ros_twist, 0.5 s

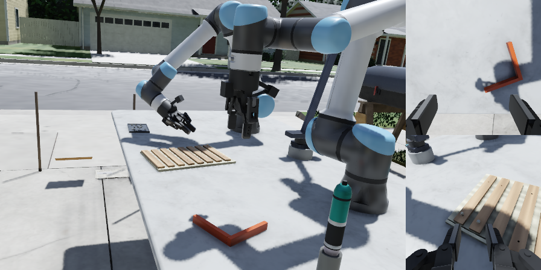R 446 -169 81, -59 65 -48, 77 64 -7, 32. L 480 399 231, 0 0 -100, -1 100 0, 85. Camera 846 1185 443, -31 -91 -26, -95 31 7

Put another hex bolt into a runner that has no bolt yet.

right_twist: {linear: {x: 0.118, y: -0.186, z: 0.029}, angular: {x: -0.62, y: -0.18, z: -0.10}}
right_gripper: {position: 0.032}
left_twist: {linear: {x: 0.000, y: 0.000, z: 0.000}, angular: {x: 0.00, y: 0.00, z: 0.00}}
left_gripper: {position: 0.085}
